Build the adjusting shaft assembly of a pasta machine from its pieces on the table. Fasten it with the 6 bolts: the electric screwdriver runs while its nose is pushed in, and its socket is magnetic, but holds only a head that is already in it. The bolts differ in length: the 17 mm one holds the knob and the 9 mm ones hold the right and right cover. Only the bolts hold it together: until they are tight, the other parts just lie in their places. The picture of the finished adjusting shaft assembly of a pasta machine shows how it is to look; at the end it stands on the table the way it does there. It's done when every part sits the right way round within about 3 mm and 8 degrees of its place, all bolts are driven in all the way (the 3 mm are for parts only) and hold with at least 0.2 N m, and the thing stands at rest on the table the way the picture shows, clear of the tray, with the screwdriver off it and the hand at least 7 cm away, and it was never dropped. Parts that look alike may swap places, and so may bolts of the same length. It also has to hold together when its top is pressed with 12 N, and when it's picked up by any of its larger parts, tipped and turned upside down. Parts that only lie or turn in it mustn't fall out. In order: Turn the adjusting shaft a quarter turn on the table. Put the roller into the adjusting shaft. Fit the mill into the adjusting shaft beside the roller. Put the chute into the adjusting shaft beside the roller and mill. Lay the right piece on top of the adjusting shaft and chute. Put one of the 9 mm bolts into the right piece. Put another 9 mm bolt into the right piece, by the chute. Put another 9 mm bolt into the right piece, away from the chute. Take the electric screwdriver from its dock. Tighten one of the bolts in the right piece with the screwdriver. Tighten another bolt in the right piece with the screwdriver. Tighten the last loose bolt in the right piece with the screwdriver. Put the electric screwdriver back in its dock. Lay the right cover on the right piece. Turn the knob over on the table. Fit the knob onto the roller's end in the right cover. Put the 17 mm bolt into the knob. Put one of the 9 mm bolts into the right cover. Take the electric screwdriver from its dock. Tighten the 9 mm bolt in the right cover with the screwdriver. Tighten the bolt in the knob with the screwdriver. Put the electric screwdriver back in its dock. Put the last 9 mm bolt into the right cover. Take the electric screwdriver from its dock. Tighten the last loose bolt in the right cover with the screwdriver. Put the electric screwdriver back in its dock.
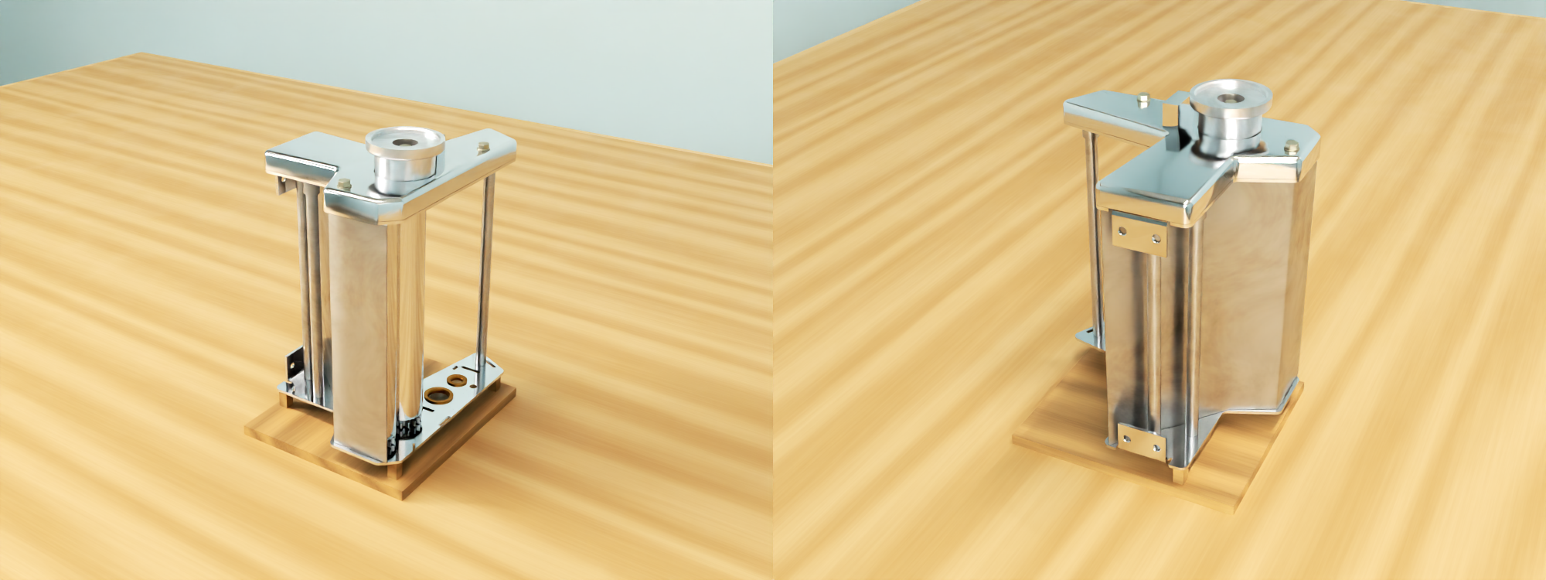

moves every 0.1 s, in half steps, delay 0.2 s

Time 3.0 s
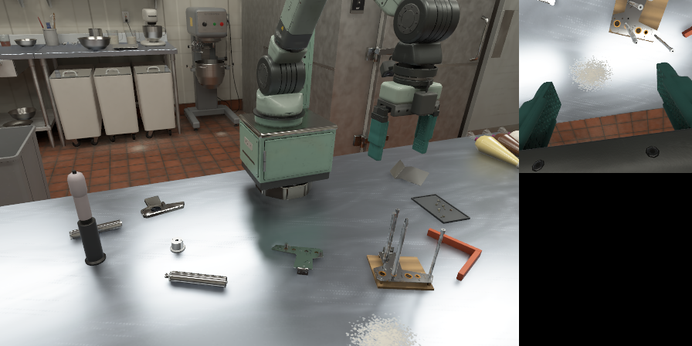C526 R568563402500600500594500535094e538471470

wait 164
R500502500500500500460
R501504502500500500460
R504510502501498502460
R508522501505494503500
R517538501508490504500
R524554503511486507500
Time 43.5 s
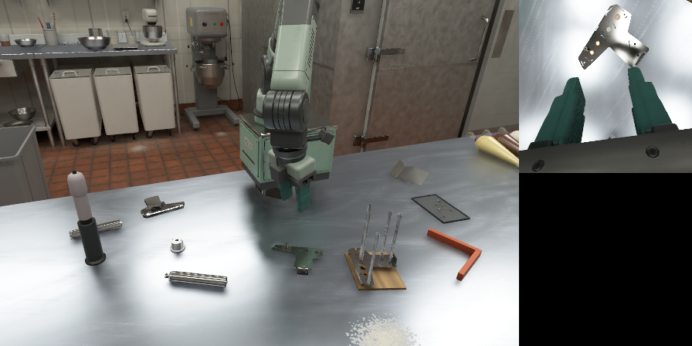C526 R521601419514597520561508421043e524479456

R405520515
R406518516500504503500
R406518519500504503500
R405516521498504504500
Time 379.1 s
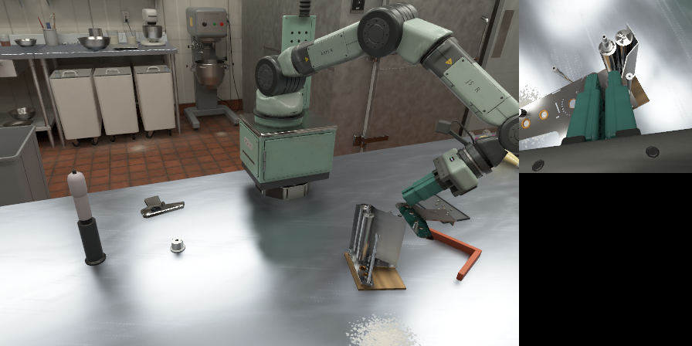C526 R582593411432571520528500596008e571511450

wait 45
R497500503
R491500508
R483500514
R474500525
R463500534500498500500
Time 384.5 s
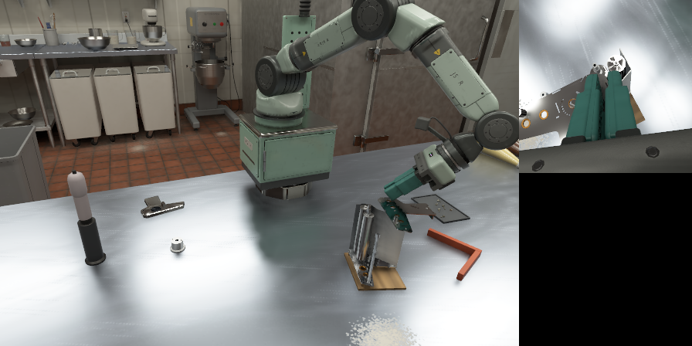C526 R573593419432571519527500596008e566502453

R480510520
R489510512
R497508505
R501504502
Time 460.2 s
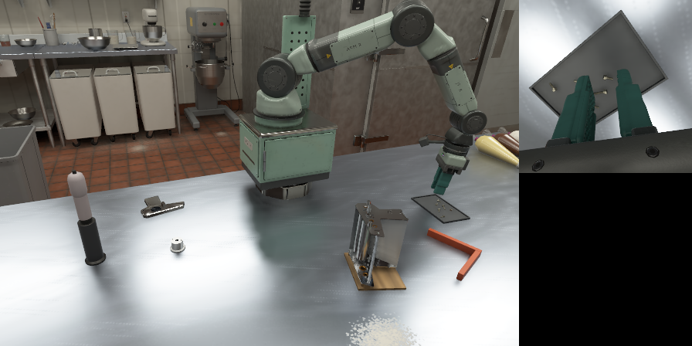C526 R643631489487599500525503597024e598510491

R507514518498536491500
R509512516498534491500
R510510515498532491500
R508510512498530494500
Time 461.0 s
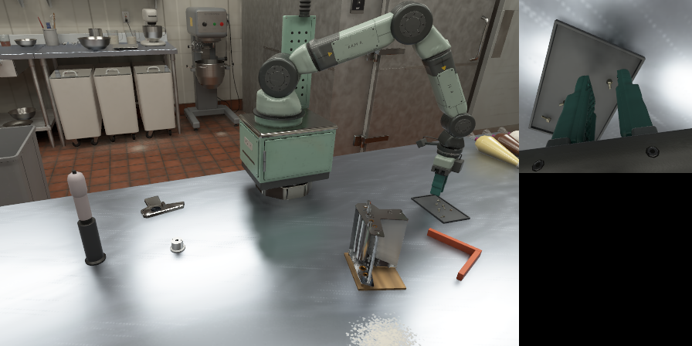C526 R647635495498600500567501574024e600510499

R500500500500502500500
hold
hold
hold
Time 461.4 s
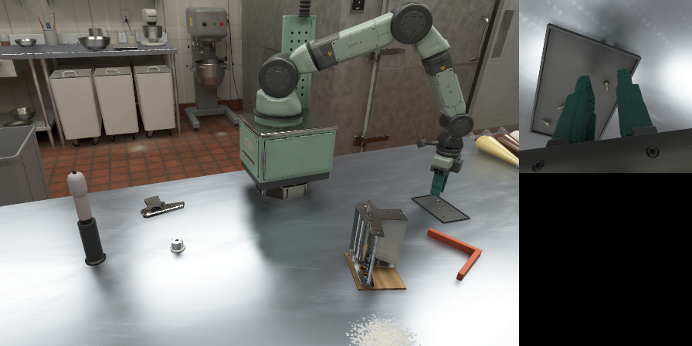C526 R647636495500600500570501572024e601510501

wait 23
R500500500500500500487
R500504500
R501506502500502500500
R500512500500504500500
R500518500500506500500
R500520500500506500500
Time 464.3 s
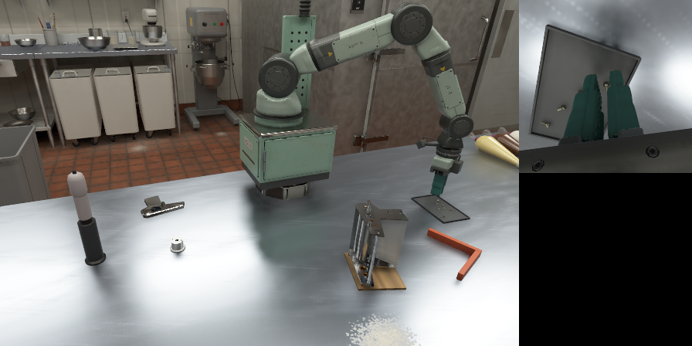C526 R647636495500600500570501571011e601510501

R500518500500504500500
R500514500500502500500
R500512500500502500500
hold
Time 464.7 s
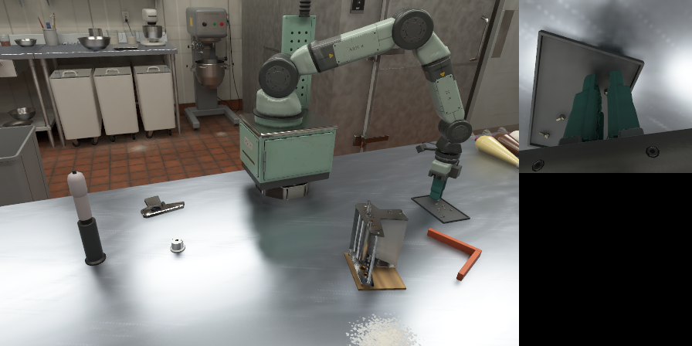C526 R647641495499600500573501569011e602513501

hold
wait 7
R500502500
R500504500
R500504500
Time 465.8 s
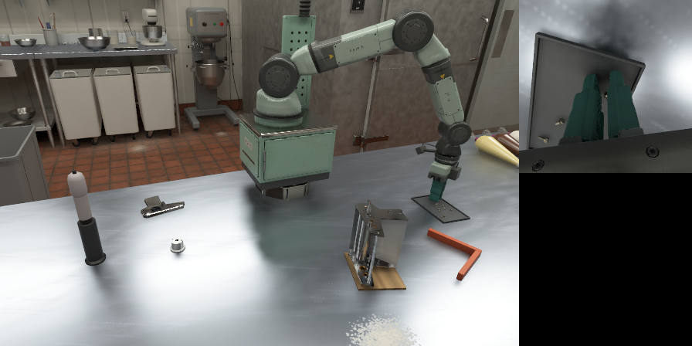C526 R647642495499600500573501568011e603515501

R500504500
R500504500
R500506500
hold
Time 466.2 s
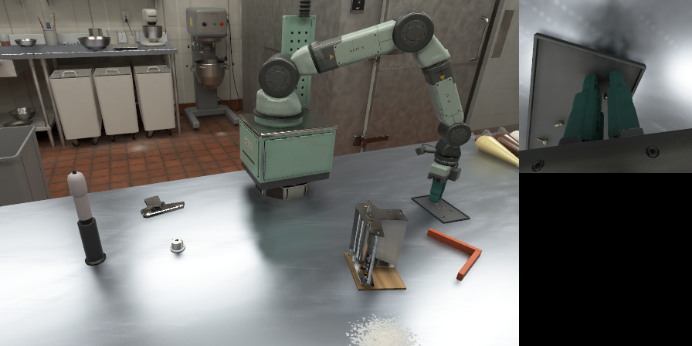C526 R647642495499600500573501568011e603515501

R500500500
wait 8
R500500500500500500489
hold
hold
hold
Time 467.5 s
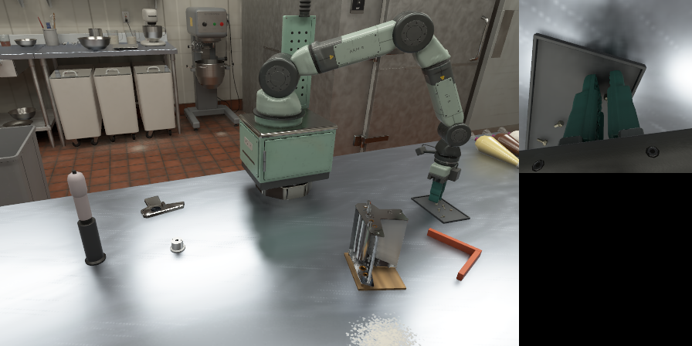C526 R647642495499600500573501568007e603515501

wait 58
R500498500
R499494498
R496484495500498503500
R491476489500494506500
R482470479499490508500
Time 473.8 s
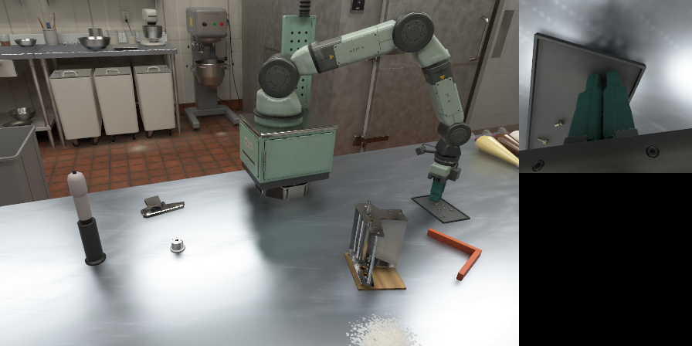C526 R647642495499600500573501568006e603515501

R470468468499486514500
R461466457498480520500
R453470451498476525500
R449472443499476527500
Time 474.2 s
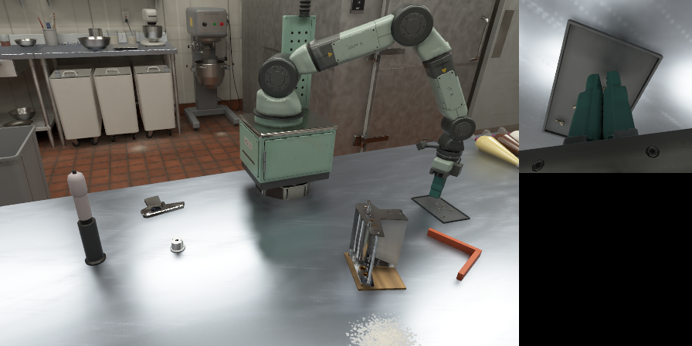C526 R643636490493600499568506573006e600510498

R449474443499476527500
R450474441499474527500
R450474441499474527500
R451474442499476527500
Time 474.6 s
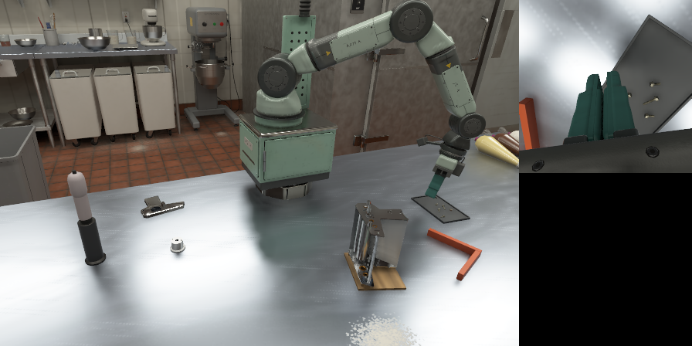C526 R633629479475597495551517584006e598508493

R452472444499476527500
R454470442502476527500
R455468441503476529500
R455468441501476528500
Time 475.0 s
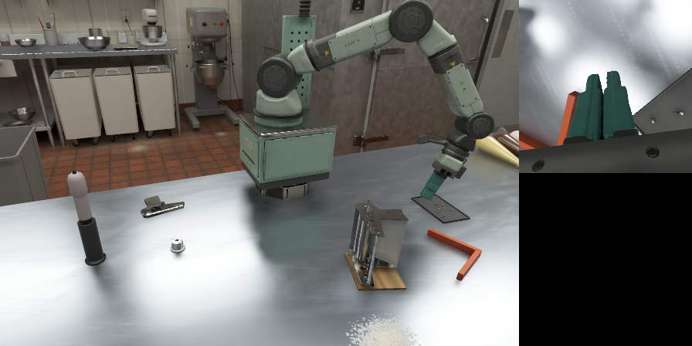C526 R622623466458590489530525592006e597508489

R454470442501476528500
R454468442502476530500
R456466443503476529500
R461464441503478529500
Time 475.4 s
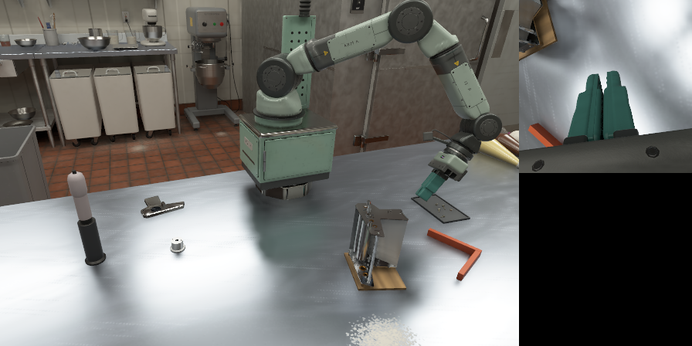C526 R612616454443580481507528596006e596508486

R464464439502478530500
R465466440502478530500
R465468440503478529500
R465468440503478529500
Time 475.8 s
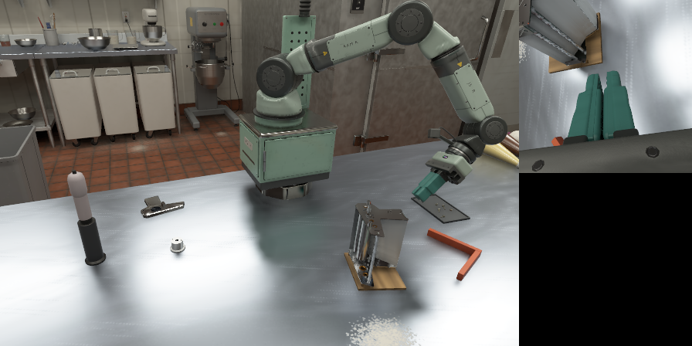C526 R603609441431566472485524596006e595510483

R467464439502478530500
R469464442503480531500
R472464442503480531500
R475466445503482529500
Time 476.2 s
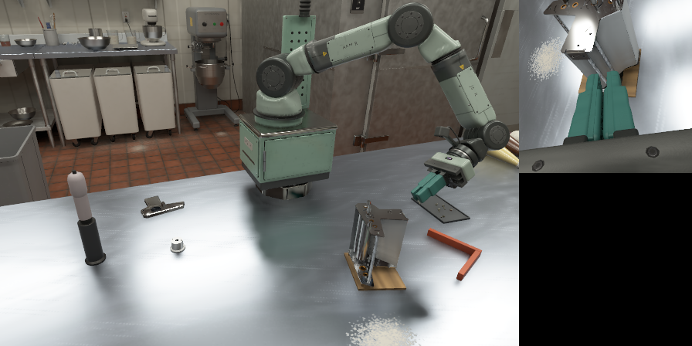C526 R596601428423551462465517592006e595511481

R474466448503484529500
R481472459502488524500
R488482471501490517500
R493490482501494510500
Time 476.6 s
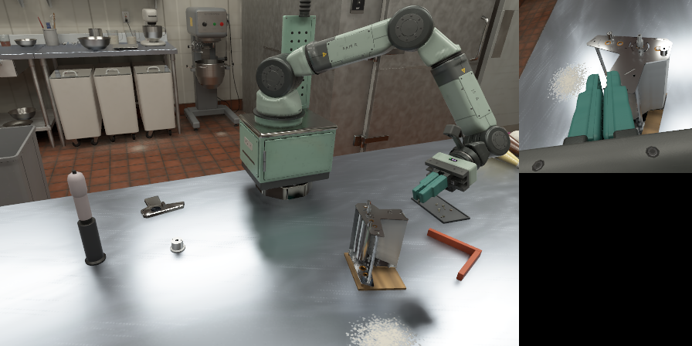C526 R590594416419535453451504587006e595513478

R495496491
hold
hold
hold
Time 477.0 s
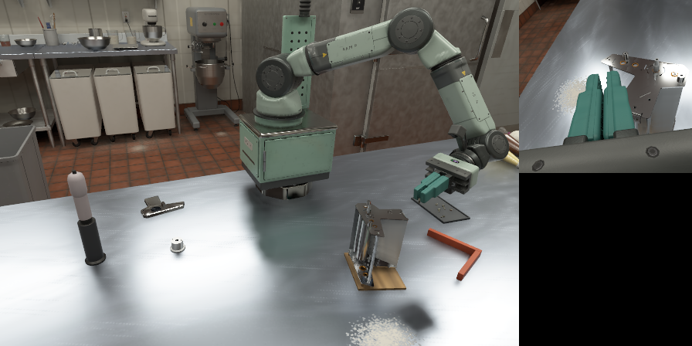C526 R588591412419528449447499585006e595514478

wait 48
R496502501
R488506505
R479510510
R472514516
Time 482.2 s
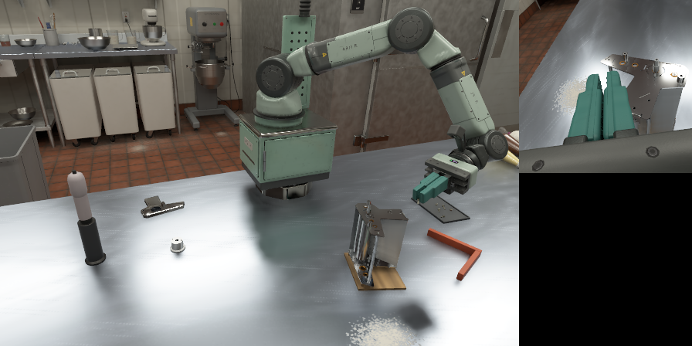C526 R588592412419528449447500585006e595514478

R467520520
R466524521
R473524518
R482520513
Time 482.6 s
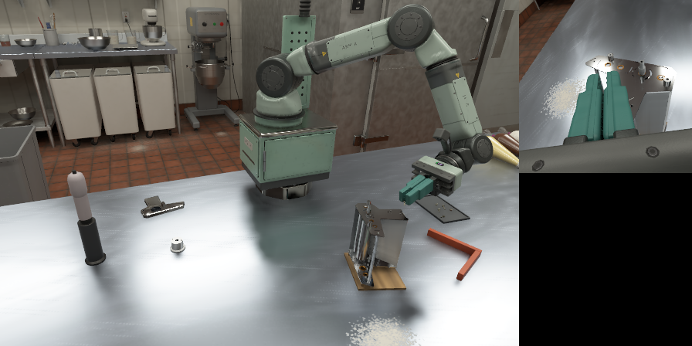C526 R581595415419528449447500585006e594513479

R489516509
R497510503
R500506500
hold
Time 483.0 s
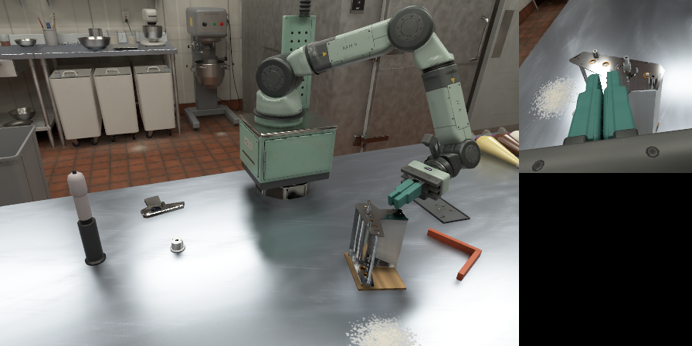C526 R578599418419528449447500585006e595513479

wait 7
R500502500
R500504500
R500504500
R500504500
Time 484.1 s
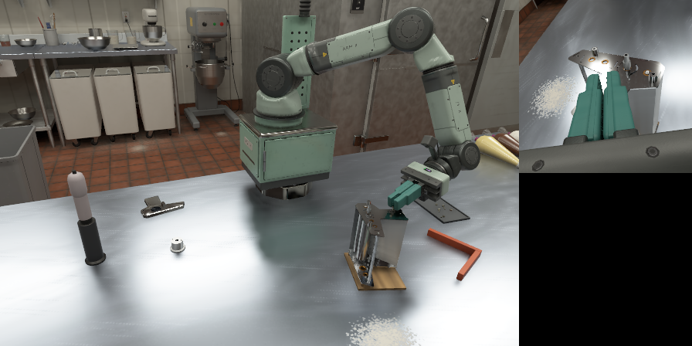C526 R578600418419528449447499585006e595514479

hold
R500504500
R500500500
hold
hold
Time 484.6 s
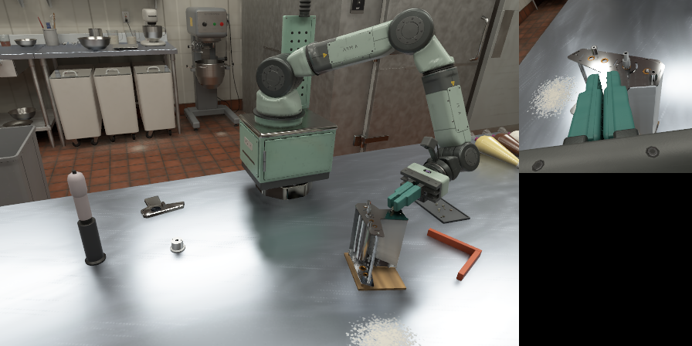C526 R578600418418528449447499585006e595515479

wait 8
R500502503
R498502504
hold
R497502503
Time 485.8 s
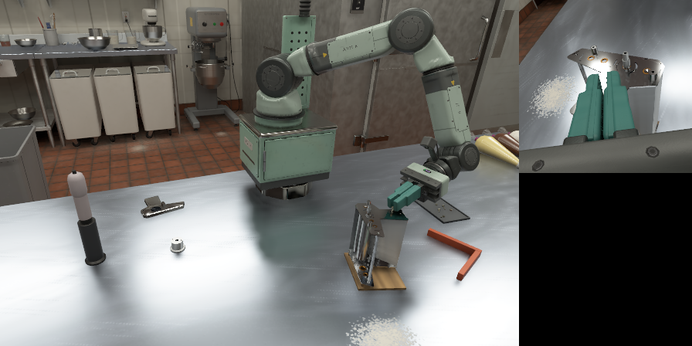C526 R578600418419528449447500585006e595514479

hold
R497502500
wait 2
R499502498
hold
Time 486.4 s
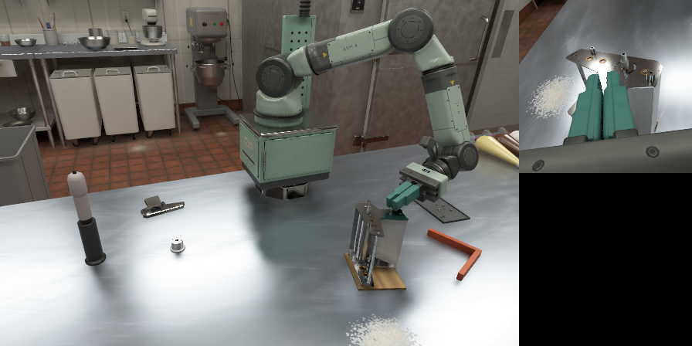C526 R577600418419528449447500585006e595514479

R497502500
hold
hold
R500502500
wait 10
R502502499
hold
hold
R501502502
